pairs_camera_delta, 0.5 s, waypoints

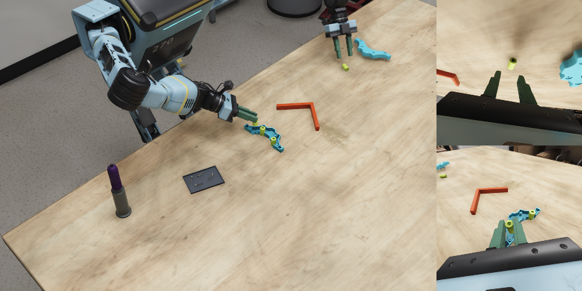R 119 -96 1775, 91 34 25, 3 54 -84, 17. L 485 -351 2021, 19 96 18, 96 -22 17, 36. Base. Camera 1251, -4 -71 -70

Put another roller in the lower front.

R: position x=+3 y=+2 z=-1 rotation rx=-0.1 ry=+0.0 rz=-1.8 grip=-17 | L: position x=+0 y=-1 z=-1 | base forward=+0 left=+0 turn_left=+0.0
